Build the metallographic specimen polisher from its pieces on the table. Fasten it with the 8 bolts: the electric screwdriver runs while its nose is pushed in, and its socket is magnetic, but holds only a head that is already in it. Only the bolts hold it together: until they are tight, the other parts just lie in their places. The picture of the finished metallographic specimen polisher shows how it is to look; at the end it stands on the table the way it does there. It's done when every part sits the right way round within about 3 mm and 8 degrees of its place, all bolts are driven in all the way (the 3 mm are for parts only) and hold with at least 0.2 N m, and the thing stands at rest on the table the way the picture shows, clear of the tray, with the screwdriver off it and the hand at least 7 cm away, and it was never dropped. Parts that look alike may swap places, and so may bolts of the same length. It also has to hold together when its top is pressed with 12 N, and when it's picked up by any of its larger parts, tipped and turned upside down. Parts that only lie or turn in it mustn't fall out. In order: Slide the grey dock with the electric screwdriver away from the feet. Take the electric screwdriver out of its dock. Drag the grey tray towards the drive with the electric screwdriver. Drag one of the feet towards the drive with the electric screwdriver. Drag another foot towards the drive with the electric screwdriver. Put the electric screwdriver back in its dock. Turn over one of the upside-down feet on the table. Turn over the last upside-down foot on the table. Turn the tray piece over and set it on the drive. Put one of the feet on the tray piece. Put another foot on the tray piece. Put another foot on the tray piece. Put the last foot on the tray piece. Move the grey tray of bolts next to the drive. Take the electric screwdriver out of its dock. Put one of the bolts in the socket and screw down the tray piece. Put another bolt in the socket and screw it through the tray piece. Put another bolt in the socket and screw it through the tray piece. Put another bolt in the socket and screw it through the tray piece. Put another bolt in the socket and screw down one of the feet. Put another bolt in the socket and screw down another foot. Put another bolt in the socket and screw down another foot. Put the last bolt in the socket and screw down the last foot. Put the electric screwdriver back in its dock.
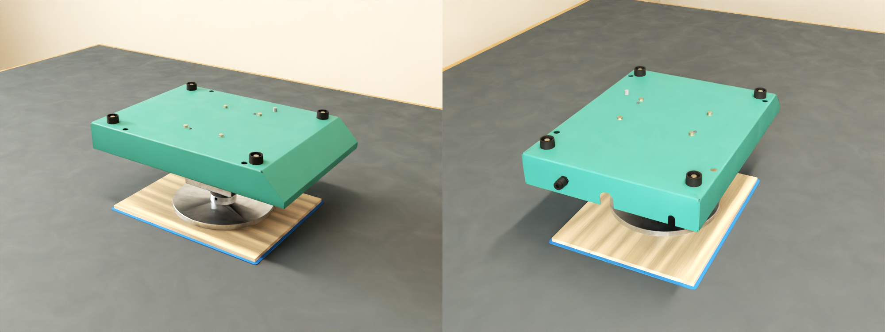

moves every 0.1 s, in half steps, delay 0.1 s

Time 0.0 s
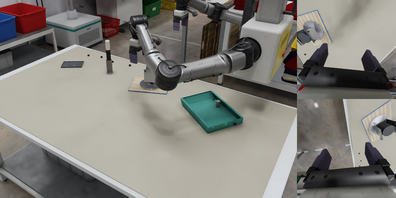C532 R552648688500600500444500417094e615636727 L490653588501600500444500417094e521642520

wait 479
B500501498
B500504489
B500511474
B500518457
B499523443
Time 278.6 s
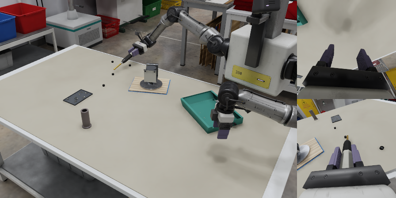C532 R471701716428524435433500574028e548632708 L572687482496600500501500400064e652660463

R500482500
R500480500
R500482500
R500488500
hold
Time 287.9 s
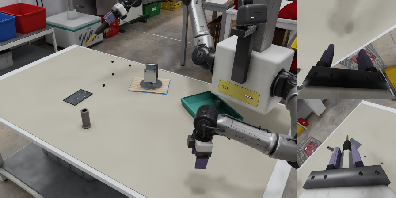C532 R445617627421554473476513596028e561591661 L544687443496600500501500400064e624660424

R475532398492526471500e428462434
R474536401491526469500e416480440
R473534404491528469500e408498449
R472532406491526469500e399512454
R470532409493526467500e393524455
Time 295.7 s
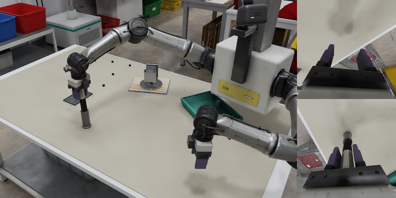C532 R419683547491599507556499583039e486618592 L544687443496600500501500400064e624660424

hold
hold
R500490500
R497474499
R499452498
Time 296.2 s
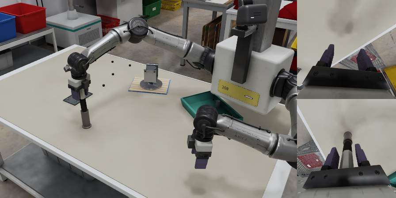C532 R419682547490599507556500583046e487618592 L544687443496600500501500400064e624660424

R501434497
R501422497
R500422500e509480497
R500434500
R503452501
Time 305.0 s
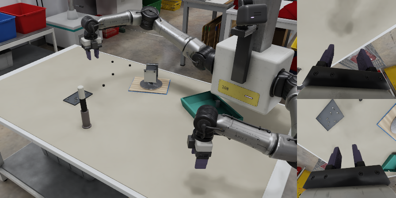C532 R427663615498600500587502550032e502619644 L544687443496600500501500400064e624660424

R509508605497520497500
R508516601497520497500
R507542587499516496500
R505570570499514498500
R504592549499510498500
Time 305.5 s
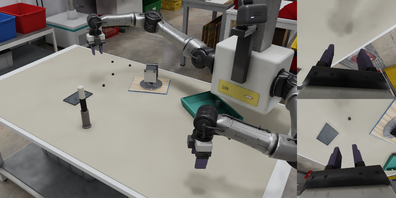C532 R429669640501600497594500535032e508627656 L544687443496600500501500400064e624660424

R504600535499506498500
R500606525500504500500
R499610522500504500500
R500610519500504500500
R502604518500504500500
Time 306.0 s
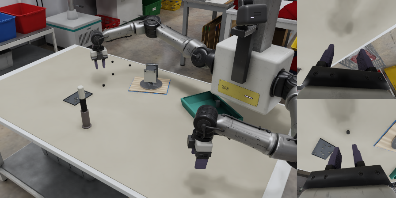C532 R429697648502600496596500530032e508636660 L544687443496600500501500400064e624660424

R501592516500504500500
R501580515
R501558510
R503540501
R502520499
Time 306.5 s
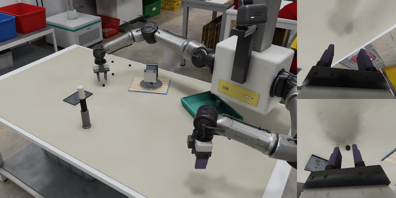C532 R430718652502600496596500528032e506644659 L544687443496600500501500400064e624660424

hold
R500500500
hold
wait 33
R500502500500500500497
R503508501498500501509
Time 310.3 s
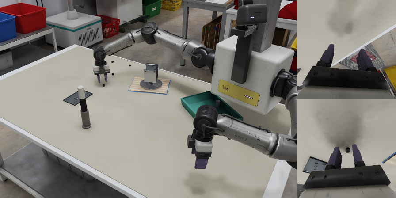C532 R430720651501600496596500528032e505645659 L544687443496600500501500400064e624660424

R503518503498502501500
R503520501
R502520499500500500497
R499516498
R500512500
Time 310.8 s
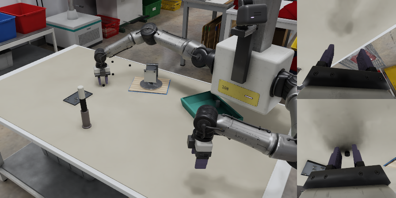C532 R431724652501600495596500527031e505646658 L544687443496600500501500400064e624660424

R500506500
hold
R500500500500500500497
hold
R500500500500500500497
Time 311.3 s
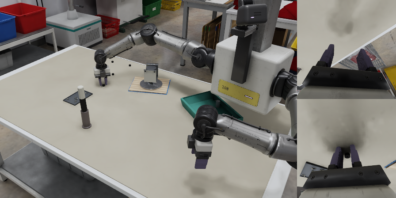C532 R430725651501600495596500527023e505647658 L544687443496600500501500400064e624660424

hold
R500500500500500500497
hold
R500500500500500500497
hold
hold
hold
hold
R500500500500500500496
R500500500500500500509
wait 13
R500498500502500499500
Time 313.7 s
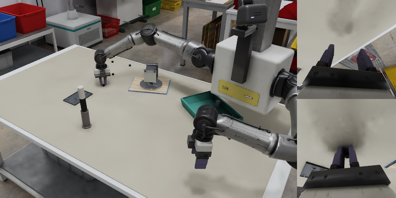C532 R430725651501600495596500527016e505647658 L544687443496600500501500400064e624660424

R498490501510500503500
R498484501521500505500
R500480500533500510500
R502482499542500511500
R499486498549500513500e499490496
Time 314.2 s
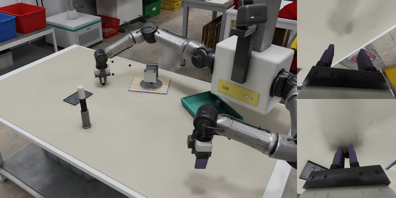C532 R430722652496599513596500527016e505643658 L544687443496600500501500400064e624660424

R499492498551500514500
R501494497552500516500
R501496497554500515500
R501496496553500513500
R500494494553500513500
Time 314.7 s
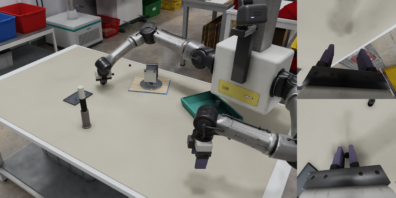C532 R430720651484581557596500527016e504644657 L544687443496600500501500400064e624660424

R502494493552500516500
R504496492550500515500
R502500495542500511500
R501504496530500508500
R499508498517500505500
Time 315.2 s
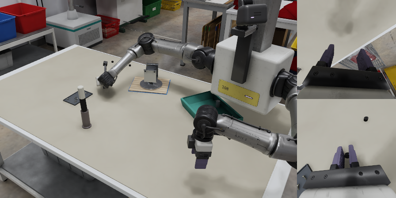C532 R431719649476548584596501527016e501659654 L544687443496600500501500400064e624660424

R500510500506500500515
R501506502502500499511
hold
hold
hold
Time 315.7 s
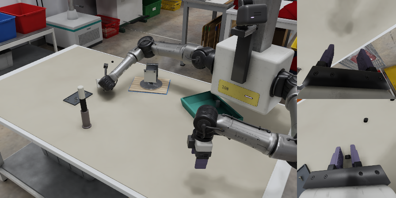C532 R431720649475543587596501527027e501664654 L544687443496600500501500400064e624660424

hold
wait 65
R500496500497500499500
R500490500493500498500
R499488503482500496505
R498494505465500491500
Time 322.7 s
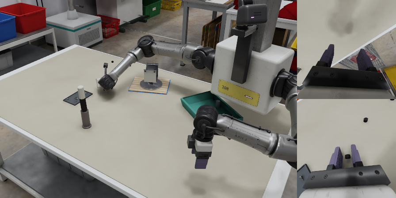C532 R431719649476546586596500527027e501662654 L544687443496600500501500400064e624660424

R498500507453500487500
R500504506446500485500
R501504504442502484500
R501502502442502484500
R499502503442500484500
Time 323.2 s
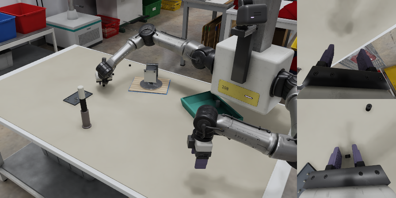C532 R431719651483579560596500527032e503645656 L544687443496600500501500400064e624660424

R499502503442500484500
R499502503443502484500
R500500500446502485500
R501498497451500487500
R499496498465500491500
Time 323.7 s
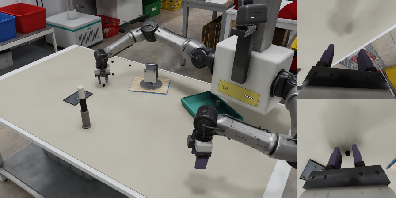C532 R431720651497599513597500525032e506641658 L544687443496600500501500400064e624660424

R499498498479500495500
hold
hold
hold
hold
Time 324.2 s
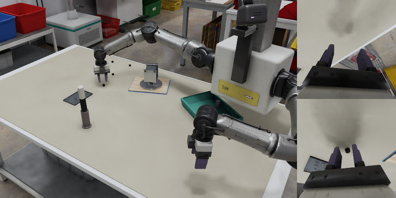C532 R431719651501600495597500526032e506643659 L544687443496600500501500400064e624660424

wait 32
R500500500500500500497
R500506500500496500509
R497514499500488500500
R497522499500486500500
R497522499500490500497
R500520500
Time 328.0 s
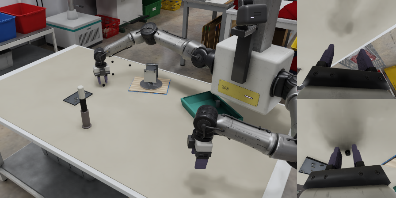C532 R430722651502600495595500532031e505646658 L544687443496600500501500400064e624660424

R502516499500498500500
R502510499
R500506500500500500497
hold
R500500500500500500497
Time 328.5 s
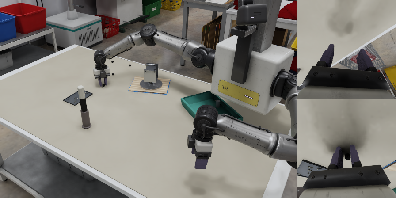C532 R430726650502600495594500534023e504648658 L544687443496600500501500400064e624660424

hold
R500498500500500500497
hold
R500500500500500500497
hold
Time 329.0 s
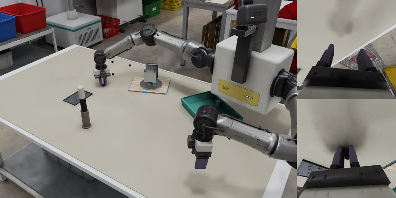C532 R430725650502600495594500534015e504647658 L544687443496600500501500400064e624660424

hold
hold
hold
R500500500500500500496
R500500500500500500509
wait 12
R500494500505500502500
R500486500515500506500
R500484500529500511500
R503486501541500513500
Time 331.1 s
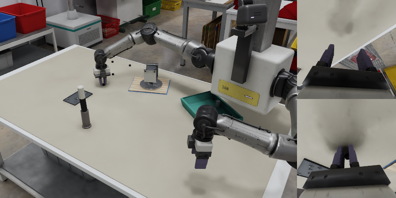C532 R430724651499600503594500534016e505646658 L544687443496600500501500400064e624660424

R502488499548500517500e502482499
R501490497551500518500
R499492498551500518500
R499492498553500518500
R501492496553500518500
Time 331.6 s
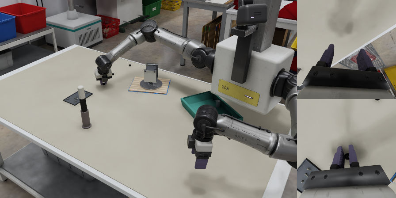C532 R431721651484588545594500534016e505641657 L544687443496600500501500400064e624660424

R501494496551500518500
R501496496544500517500
R501500496536500513500
R499504498522500509500
R500510500510500505514
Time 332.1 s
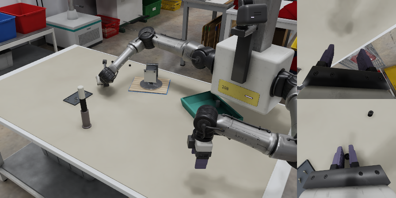C532 R431720649473561575594500534016e502651655 L544687443496600500501500400064e624660424

R499508503503500501511
hold
hold
hold
hold
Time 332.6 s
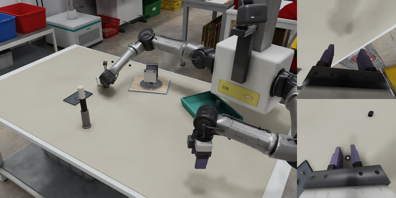C532 R430721649472559576594501534027e502654655 L544687443496600500501500400064e624660424

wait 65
R500500500500500500504
R502492506502502499500
R505482513502508499505
R511478537502524499500
R518480564504540501500
R528482586508552499500
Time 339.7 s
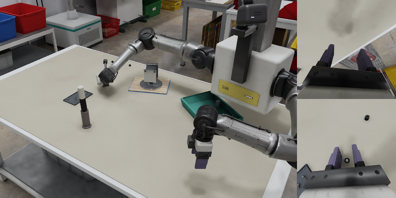C532 R432718653478558578596500527032e502652655 L544687443496600500501500400064e624660424

R533482596508560499500
R534484598508562499500
R528486594508558499500
R522496575508548499500
R518506551506536500500
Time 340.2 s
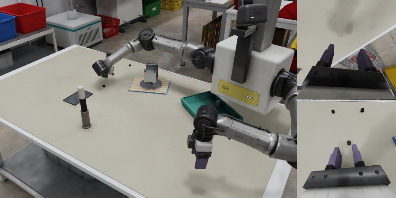C532 R439713677521552582597500475032e501655655 L544687443496600500501500400064e624660424

R511516526504520499500
R505522507
R501518497
hold
hold
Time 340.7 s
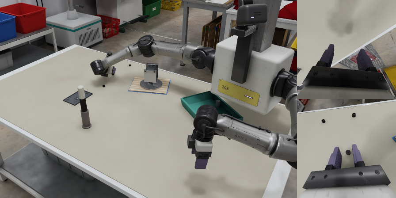C532 R442717684536550579591500459032e501663654 L544687443496600500501500400064e624660424

hold
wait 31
R501502502500500500497
R503506508500500500509
R507512514
R510514516500500500497
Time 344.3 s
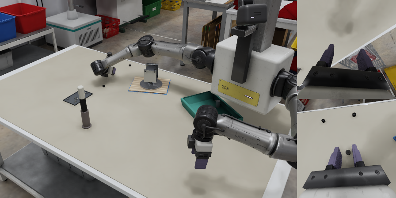C532 R442718684535550579591500459029e501663654 L544687443496600500501500400064e624660424

R509516514
R505512509
R503510508
R501504504500500500497
hold
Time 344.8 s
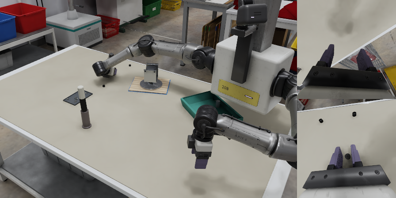C532 R444721688535550579591500459026e501663654 L544687443496600500501500400064e624660424

hold
R500500500500500500497
hold
R500500500500500500497
hold
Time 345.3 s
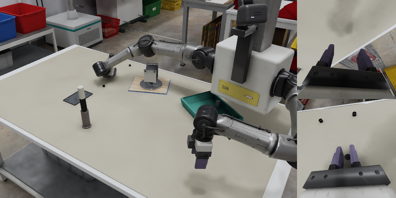C532 R444721688535550579591500459020e501663654 L544687443496600500501500400064e624660424

R500500500500500500497
hold
hold
hold
hold
R500500500500500500496
R500500500500500500509
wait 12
R500498500496500501500
R500492500487500506500
R503486501476500510500
R502488506467502516500
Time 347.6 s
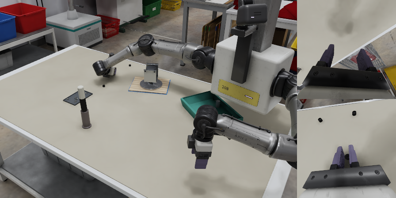C532 R444721688534553577591500459016e501660655 L544687443496600500501500400064e624660424

R500494506458502519500
R499502504452500521500
R501506502451500523500
R501508502451500523500
R501508502450500522500
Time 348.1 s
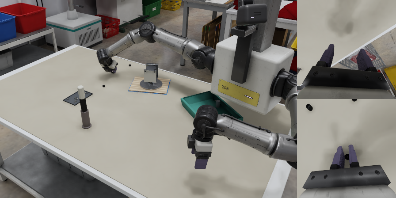C532 R444720689523583551591500459016e504642657 L544687443496600500501500400064e624660424

R503508501448500522500
R502508499451500523500
R502508499451500523500
R499508498456500520500
R499508498465500516500
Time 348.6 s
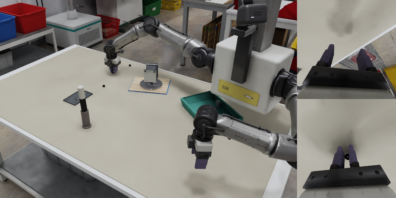C532 R445722689504599510591500459016e511637662 L544687443496600500501500400064e624660424

R499510498476500510500
R502512499487500505500
R502510499496500501515
R502506499500500500511
R500502500
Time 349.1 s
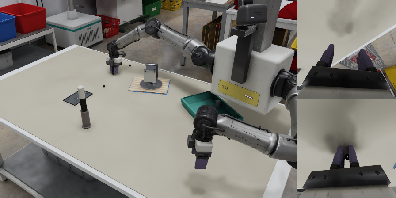C532 R445725689495599490591500459016e513640665 L544687443496600500501500400064e624660424

hold
hold
hold
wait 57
R500498500
R500490500504500499500
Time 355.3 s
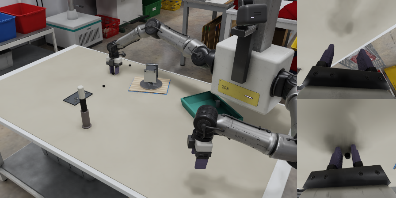C532 R445725689496599490591500459027e513641665 L544687443496600500501500400064e624660424

R499482498508502497505
R499484498519502489500
R499490496532504483500
R497494497541504479500e478496480
R497494497545504476503
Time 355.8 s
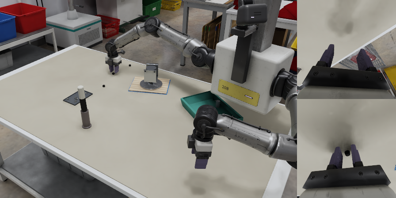C532 R445722689503600504590499457027e511637663 L544687443496600500501500400064e624660424

R499492496546504475500
R501490496546506475504
R498490494546506475500
R498492494546504475500
R498490494545504478500
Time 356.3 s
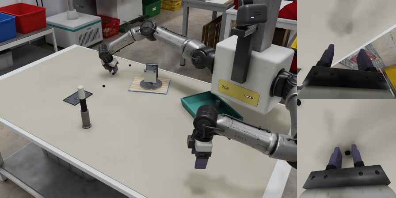C532 R444720688525587543588499453031e504642657 L544687443496600500501500400064e624660424

R498488494541504479500
R499492496532502483504
R499496498521502488500
R500498500511502494497
hold
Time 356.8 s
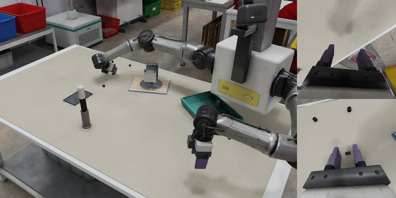C532 R444717686539563567587500450035e501656655 L544687443496600500501500400064e624660424

hold
hold
hold
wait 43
R500502500502494499497
R501506502502486499496
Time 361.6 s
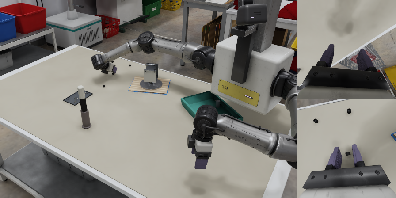C532 R444717687539562568586500450032e501658655 L544687443496600500501500400064e624660424

R501510504501484497509
R505514507499486498500
R505516507500492500497
R505514507
R502510506
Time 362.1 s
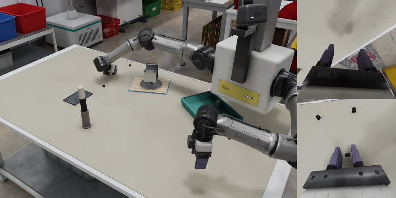C532 R444720688532561573591500460028e501653655 L544687443496600500501500400064e624660424

R501504502
R500502500500500500497
hold
R500500500500500500497
hold
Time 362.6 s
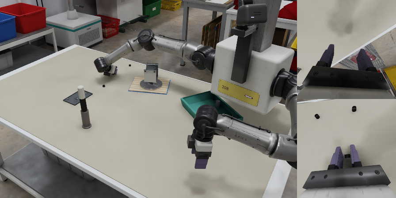C532 R445721688532561573591500460023e501654655 L544687443496600500501500400064e624660424

R500500500500500500497
hold
R500500500500500500497
hold
hold
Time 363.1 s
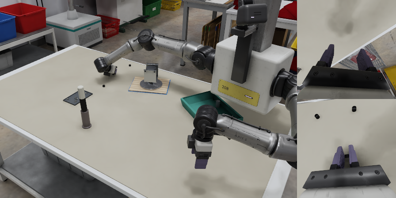C532 R445721688532561573591500460016e501654655 L544687443496600500501500400064e624660424

hold
hold
R500500500500500500496
R500500500500500500509
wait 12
R500498500498500501500
R500494500491500503500
R499490503482500508500
R499492504469500513500
R501498502458500519500
